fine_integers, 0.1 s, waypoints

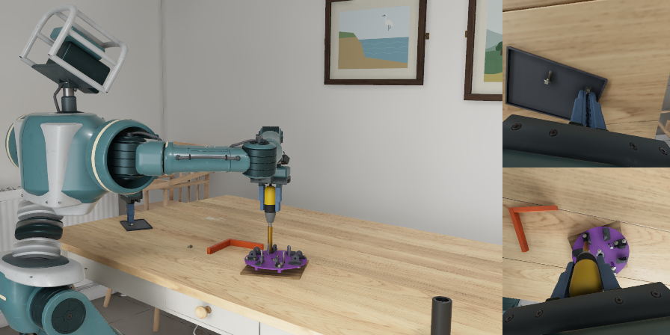R 528 -257 170, 1 1 -100, 41 -91 0, 36. L 536 462 15, -1 0 -100, 32 95 0, 4. Base. Camera -783 -1405 543, 72 68 -14, 68 -73 0
52764,-25739,17050,-30690,-6527,-99,3583,53598,46180,1508,-5110,-30915,33,388,0,0,0

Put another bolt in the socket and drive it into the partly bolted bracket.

52753,-25738,17135,-30696,-6502,-199,0,53570,46227,1512,-5114,-30907,77,0,27,55,0
